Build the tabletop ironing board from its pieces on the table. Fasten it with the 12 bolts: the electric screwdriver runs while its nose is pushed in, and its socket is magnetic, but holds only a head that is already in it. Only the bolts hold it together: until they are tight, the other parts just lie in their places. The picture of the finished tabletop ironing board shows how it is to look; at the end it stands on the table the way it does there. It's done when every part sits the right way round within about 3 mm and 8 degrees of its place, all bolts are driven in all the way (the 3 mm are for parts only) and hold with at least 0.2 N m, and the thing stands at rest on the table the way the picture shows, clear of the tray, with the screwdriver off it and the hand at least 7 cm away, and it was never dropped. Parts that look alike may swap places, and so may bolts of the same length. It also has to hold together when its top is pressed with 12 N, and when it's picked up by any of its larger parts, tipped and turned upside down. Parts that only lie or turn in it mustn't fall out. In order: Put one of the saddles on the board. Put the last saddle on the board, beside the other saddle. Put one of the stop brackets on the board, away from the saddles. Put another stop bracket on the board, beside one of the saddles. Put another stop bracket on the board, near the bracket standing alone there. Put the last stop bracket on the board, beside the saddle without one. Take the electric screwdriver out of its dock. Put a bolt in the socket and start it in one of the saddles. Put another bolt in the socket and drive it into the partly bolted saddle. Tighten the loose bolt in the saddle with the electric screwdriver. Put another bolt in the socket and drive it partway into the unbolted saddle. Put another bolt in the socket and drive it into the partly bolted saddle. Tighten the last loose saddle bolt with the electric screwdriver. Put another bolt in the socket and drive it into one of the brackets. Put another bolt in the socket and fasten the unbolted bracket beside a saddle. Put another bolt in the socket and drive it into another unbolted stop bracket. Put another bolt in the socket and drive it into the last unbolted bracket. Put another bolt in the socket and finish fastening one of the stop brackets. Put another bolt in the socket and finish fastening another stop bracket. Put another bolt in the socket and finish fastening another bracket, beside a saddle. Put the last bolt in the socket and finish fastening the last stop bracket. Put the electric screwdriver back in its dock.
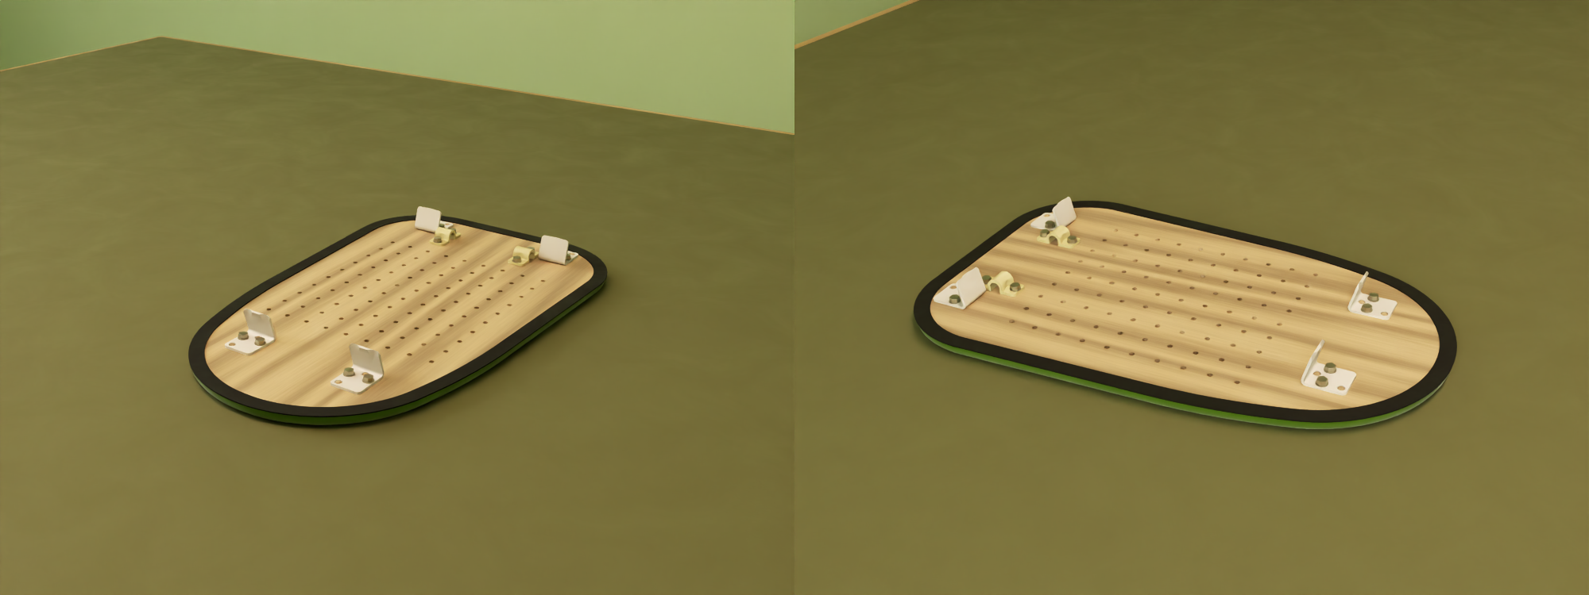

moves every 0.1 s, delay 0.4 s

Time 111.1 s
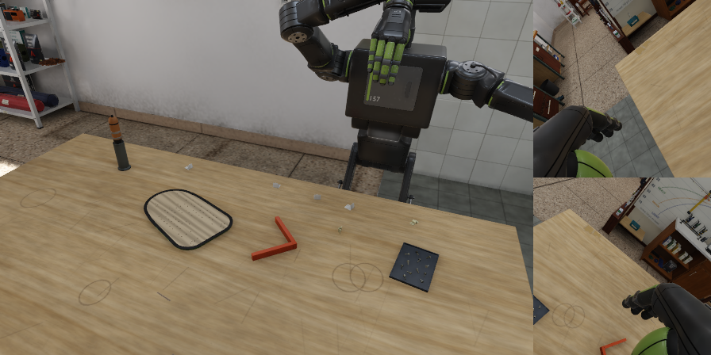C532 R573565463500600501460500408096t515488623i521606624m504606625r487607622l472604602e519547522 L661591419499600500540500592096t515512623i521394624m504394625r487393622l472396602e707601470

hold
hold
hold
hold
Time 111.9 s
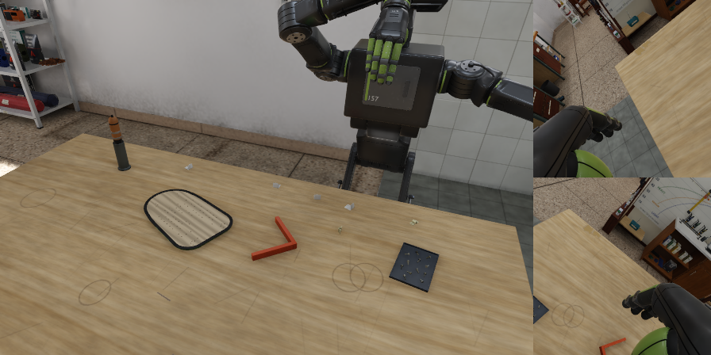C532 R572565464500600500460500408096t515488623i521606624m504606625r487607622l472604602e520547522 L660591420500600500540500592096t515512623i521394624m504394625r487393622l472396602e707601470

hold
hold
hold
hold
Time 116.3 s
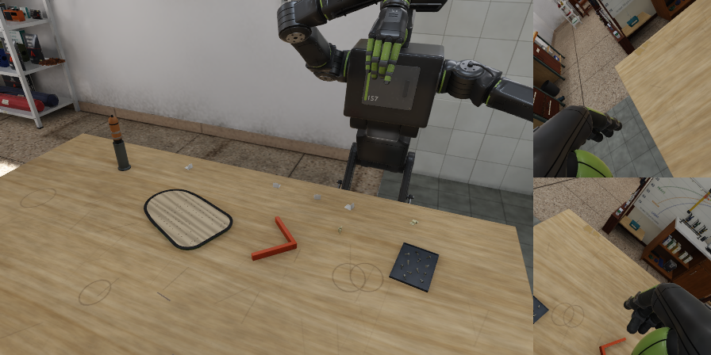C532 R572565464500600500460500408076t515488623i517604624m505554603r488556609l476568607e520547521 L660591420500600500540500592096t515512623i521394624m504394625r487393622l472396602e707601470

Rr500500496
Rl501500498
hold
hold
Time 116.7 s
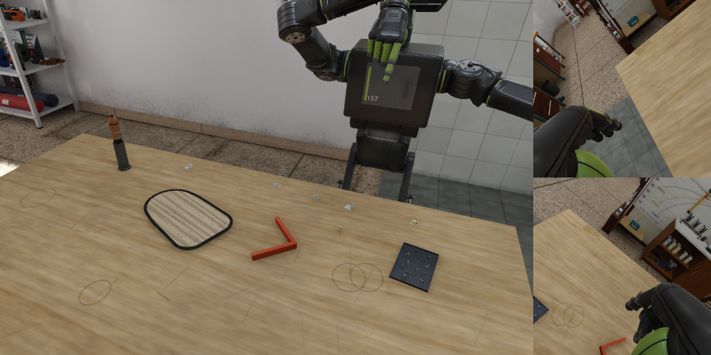C532 R572565464500600500460500408072t515488623i515605624m506544575r490540568l478539562e520547521 L660591420500600500540500592096t515512623i521394624m504394625r487393622l472396602e707601470

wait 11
R500501502t500506501i500489501
R503509503500497500500t500512501i500484500e498500501
R507519503500494500500t500514501i500485496
R513531503500492500500t500511498i500486486
R518540503500490500500t500511492i501488484
R519545504500488500500t500513483i501490488
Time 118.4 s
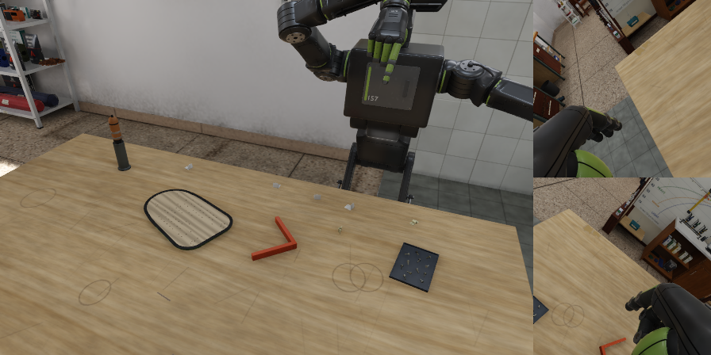C532 R572566464500600500460500408064t515491624i515598625m506543575r490540567l479539560e519547522 L660591420500600500540500592096t515512623i521394624m504394625r487393622l472396602e707601470

R518546504500487499500i501490495
R518545503500488499500t501510490i501490499
R519545503500488500500t501510496i500495500
R520546503500488500500t501510499i500495500
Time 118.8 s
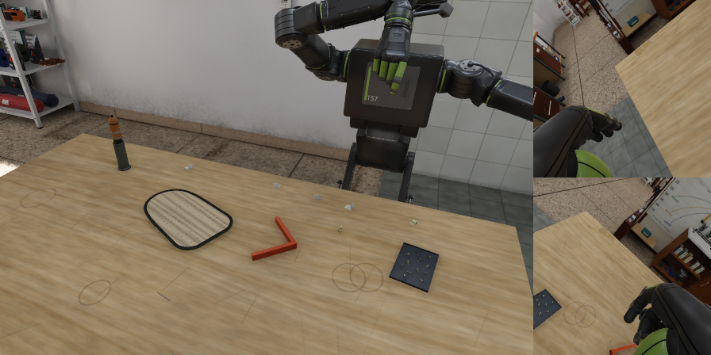C532 R579581465500600500473500404037t516509620i516578610m506543575r490540567l479539560e517555518 L660591420500600500540500592096t515512623i521394624m504394625r487393622l472396602e707601470

R519546504499488499500t500502499i500498499m500500499r500500499
R518545504499488499500t500503499i501492497m500500497r500500498l500500498
R517544503500487500500t501510496i503486494m500500497r500500497l501500497
R516545502500487500500t502515495i503484493m500500497r500500497
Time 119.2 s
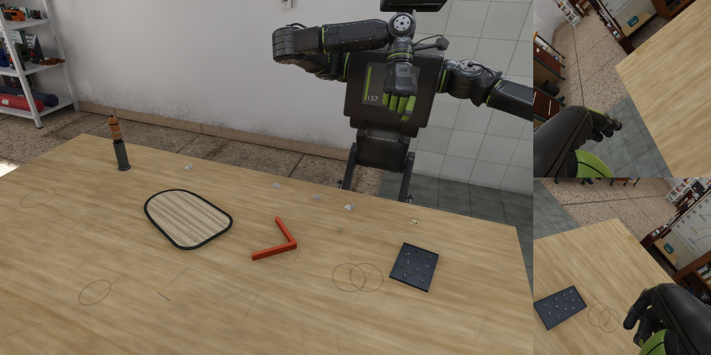C532 R587601465499600501491501400019t517522606i517568608m506543575r490540567l479539560e517565513 L660591420500600500540500592096t515512623i521394624m504394625r487393622l472396602e707601470

R516546502500488499500t502512496i502491497m500500497r500500497l501500497
R516546504500488499500t500495503i498511506m500500502r500500502l500500502
R517545505499488500500t499491504r500500502l500500502
R519544505499488500500m500500504r500501503
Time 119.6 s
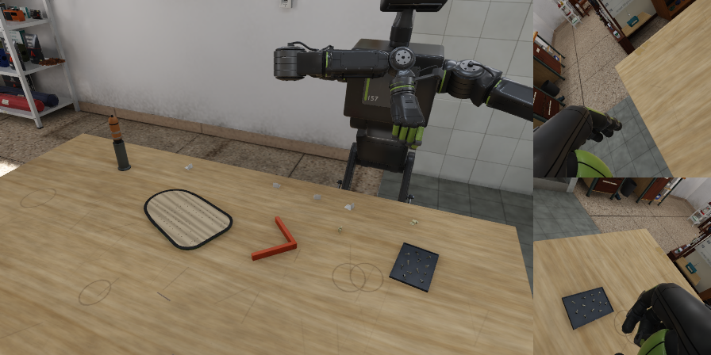C532 R595621466499600501510501400005t517530604i519557603m506543572r490540564l479539558e518577509 L660591420500600500540500592096t515512623i521394624m504394625r487393622l472396602e707601470

R520544504500488499500l500500501
R519545504500488499500t500499501i499501500
R519546504499488500500
R517546503499489500500
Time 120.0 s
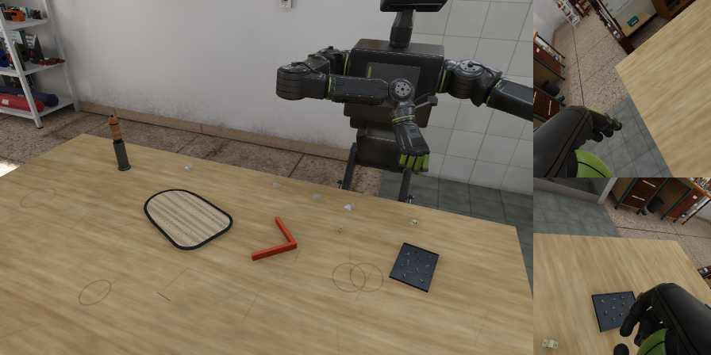C532 R603641467499600500528500404008t517530605i518563608m506543573r490539565l479539559e521589505 L660591420500600500540500592096t515512623i521394624m504394625r487393622l472396602e707601470

R514543502500491500500
R508533502500495499500
R502521502
R500510501
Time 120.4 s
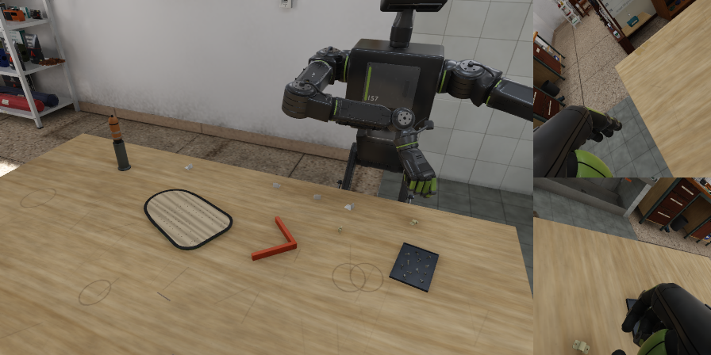C532 R611662467499600500545501410011t517528607i517565608m506543574r490540566l478539559e526601503 L660591420500600500540500592096t515512623i521394624m504394625r487393622l472396602e707601470

R499502501
hold
hold
hold
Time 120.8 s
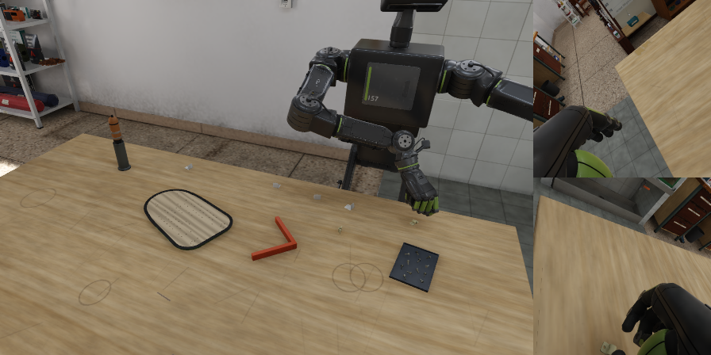C532 R614675468500600501550501413011t517528607i517565608m506543574r490540566l478539559e528608504 L660591420500600500540500592096t515512623i521394624m504394625r487393622l472396602e707601470

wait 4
L499498501
L496496498498499502500
L493493495496498503500e501498501
L490490491494497505500e503495501
L488486488492497507500e503494501
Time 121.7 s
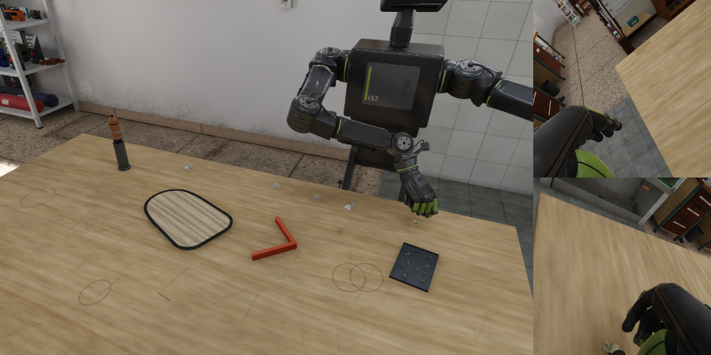C532 R614675468500600500550500413011t517528607i517565608m506543574r490540566l478539559e528608504 L660591420500600500540500592096t515512623i521394624m504394625r487393622l472396602e707601470

L485483486490497509500e501495501
L482477484488496511500e503492502
L480477483487496512500e504492503
L480473483486496514500e503493502
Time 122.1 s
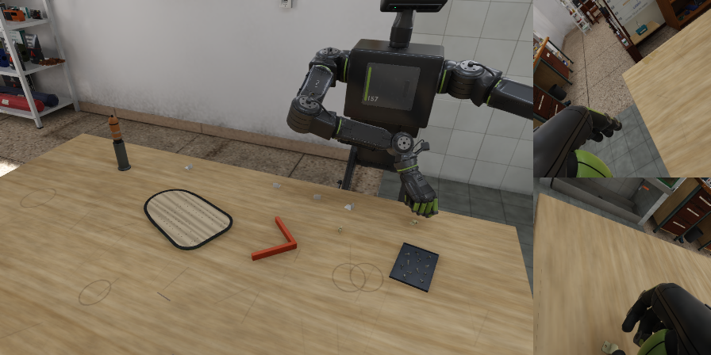C532 R614675468500600501550501413011t517528607i517565608m506543574r490540566l478539559e528609504 L656588416493599492536510593096t515512623i521394624m504394625r487393622l472396602e708600470

L477466483485497516500e504489503
L477466485484499517500e505490504
Re501503499 L476461487483500518500e506490505
L477459491483502520500e506490505
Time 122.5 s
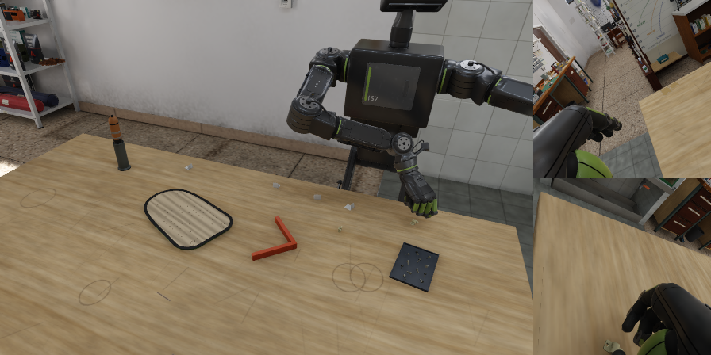C532 R614674467500600500550500413011t517528607i517565608m506543574r490540566l478539559e528607504 L647577407476593474527533590096t515512623i521394624m504394625r487393622l472396602e708596470

L478457495483504521500e506491505
L480455497481505520500e506489506
Re501503499 L482459497479504515500e505490505
L483461499477505512500e503490504
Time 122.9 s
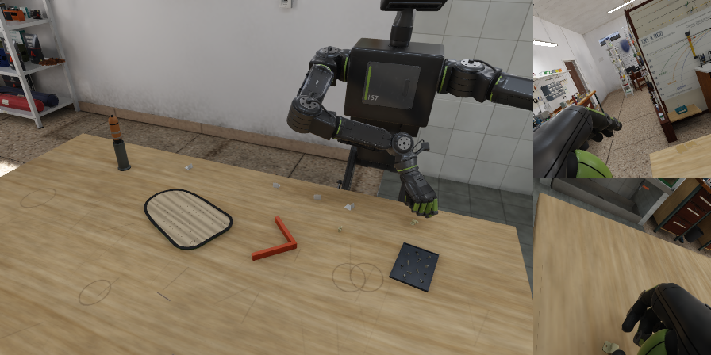C532 R614675468500600501550501413011t517528607i517565608m506543574r490540566l478539559e528608504 L636561400453575454515558580096t515512623i521394624m504394625r487393622l472396602e710591471

L484464505477508509500e502492503
L483467512477510507500e503490504
L481477515477511503500e503491504
L479487515475510495500e501492502
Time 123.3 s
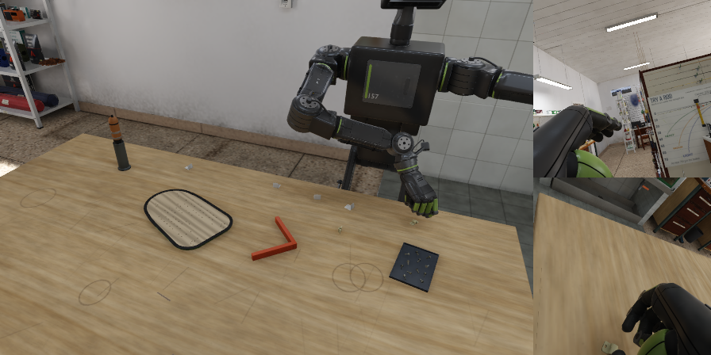C532 R614675468500600501550501413011t517528607i517565608m506543574r490540566l478539559e528609504 L628542398434546441503581559096t515512623i521394624m504394625r487393622l472396602e711587473

L478497515475509489500
L476506516476509485500
L477514516479509483500e499491501
L479520517482509482500
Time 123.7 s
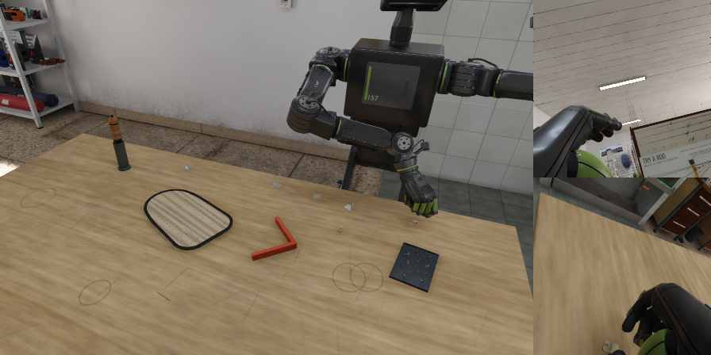C532 R614675468500600501550500413011t517528607i517565608m506543574r490540566l478539559e528608504 L620531403423522440507596527096t515512623i521394624m504394625r487393622l472396602e712582474

L480528516485510481500
L485528513487509482500
L489528510490508483500
L492527509493507484500
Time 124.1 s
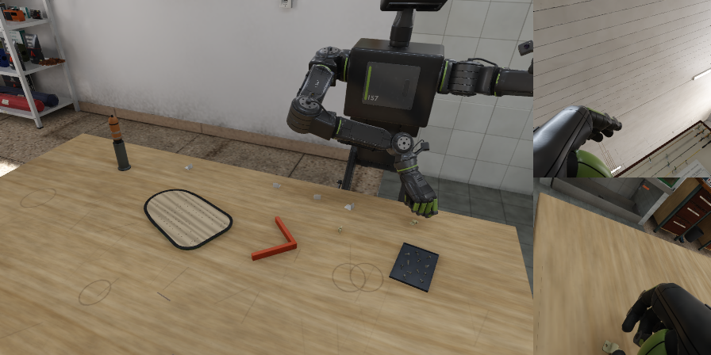C532 R614675468500600501550500413011t517528607i517565608m506543574r490540566l478539559e528608504 L610537410420522444531595493096t515512623i521394624m504394625r487393622l472396602e712579475

L495523508495505486500
L497518506497504490500
L499512504498503493500
L499505502499501496500
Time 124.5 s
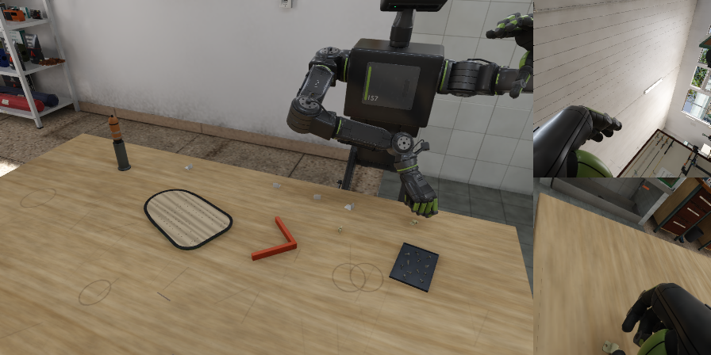C532 R614675468500600501550500413011t517528607i517565608m506543574r490540566l478539559e528608504 L605550415421533449551582473096t515512623i521394624m504394625r487393622l472396602e711576475

L499500502
L499499502
hold
hold
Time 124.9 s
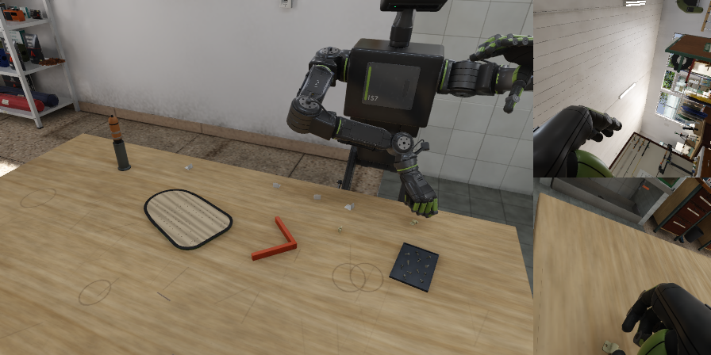C532 R614675468500600501550500413011t517528607i517565608m506543574r490540566l478539559e528608504 L605556416423540451559574468096t515512623i521394624m504394625r487393622l472396602e711574475

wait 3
Le500504499
L500503504500501498500
L500511507501504494500
L502520512501508490500
L505532516503510485500
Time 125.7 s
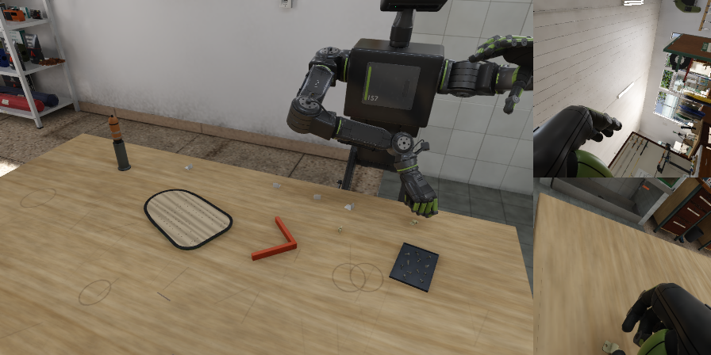C532 R614675468500600500550500413011t517528607i517565608m506543574r490540566l478539559e528608504 L605556416423540451559574468096t515512623i521394624m504394625r487393622l472396602e711575475

L511543519505511480500
L518551521507512475500
L528556521510511471500
L537557521512509468500
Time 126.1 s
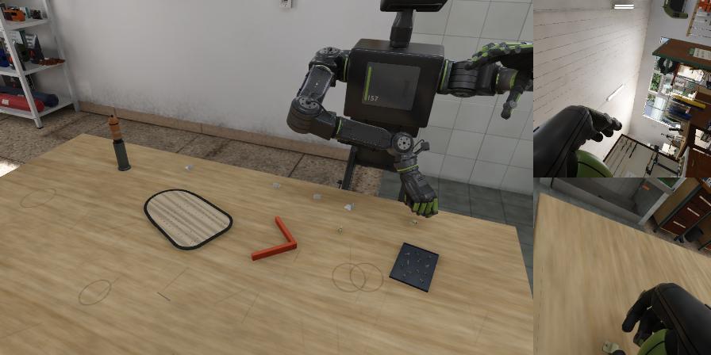C532 R614675468500600500550500413011t517528607i517565608m506543574r490540566l478539559e528608504 L606563419424549457564568464096t515512623i521394624m504394625r487393622l472396602e712575476

L545554520513507467500
L548547518514504467500
L548538516513502470500e501495504
L543528514511501474500
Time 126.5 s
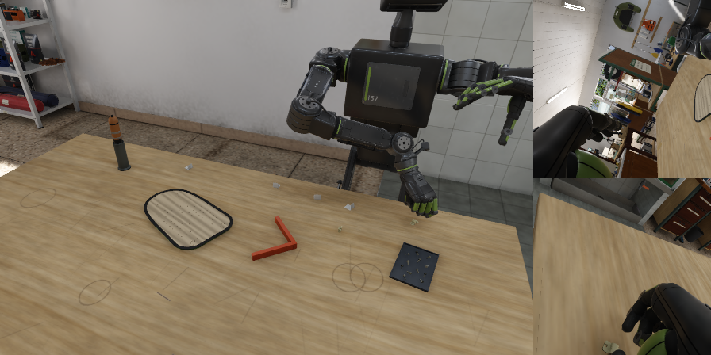C532 R614675468500600500550500413011t517528607i517565608m506543574r490540566l478539559e528608504 L617588428444579475580544459096t515512623i521394624m504394625r487393622l472396602e714574478

L534518511508500480500
L521509508505499487500
L509503504503499494500
hold
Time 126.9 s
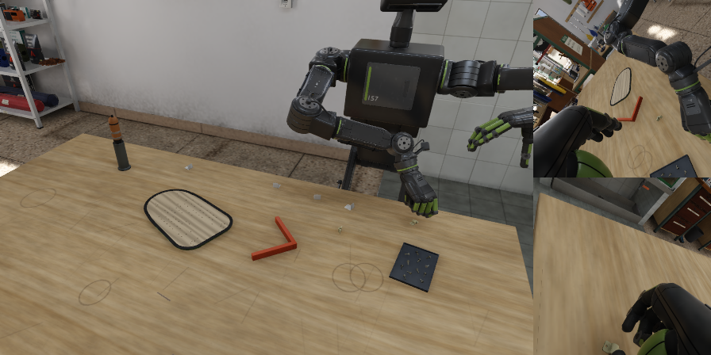C532 R614675468500600501550500413011t517528607i517565608m506543574r490540566l478539559e528609504 L639608435484599494590512459096t515512623i521394624m504394625r487393622l472396602e715573480

hold
hold
hold
hold
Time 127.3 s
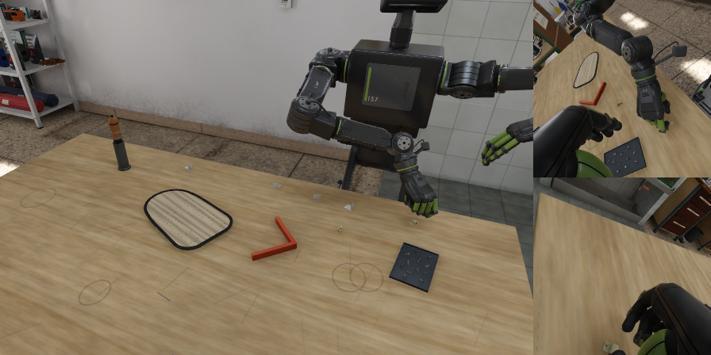C532 R614675468500600500550500413011t517528607i517565608m506543574r490540566l478539559e528608504 L648612437500600500592500460096t515512623i521394624m504394625r487393622l472396602e716573481

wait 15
R498503499
R496510496500501500500
R495514495
R496515496499501500500
R497513498
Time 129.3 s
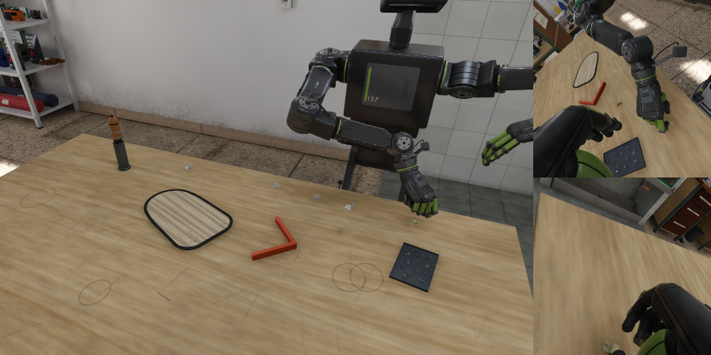C532 R614675468500600500550500413011t517528607i517565608m506543574r490540566l478539559e528609504 L648612437500600500592500460096t515512623i521394624m504394625r487393622l472396602e715573480

R498510500
R499505501500500500500
R499502501
hold
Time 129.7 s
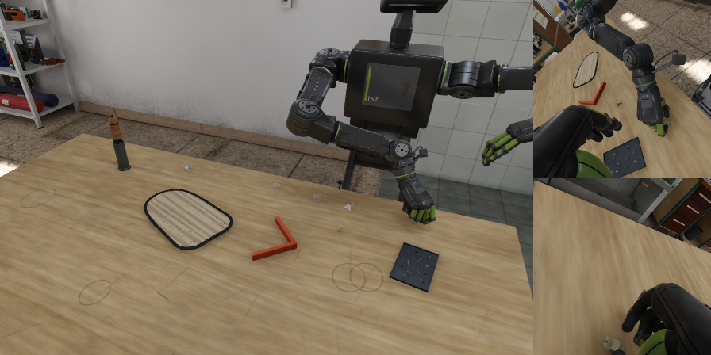C532 R613681465500600500549500413011t517528607i517565608m506543574r490540566l478539559e528612505 L648612437500600500592500460096t515512623i521394624m504394625r487393622l472396602e715573480

hold
Rt500505500i501495500
hold
Ri501495500
